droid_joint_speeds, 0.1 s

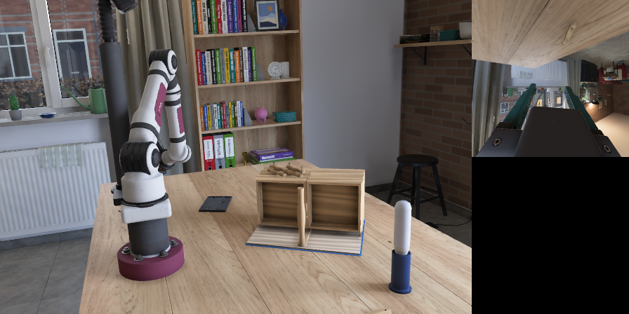R joints -61 35 137 92 75 -9, -3 413 145, -53 75 -40, -83 -55 7, 60. Camera -18 -1036 523, 24 94 -23, 96 -26 -6

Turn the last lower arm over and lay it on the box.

[-0.67, 0.39, 0.11, 1.00, -0.02, -0.69, 0.25]
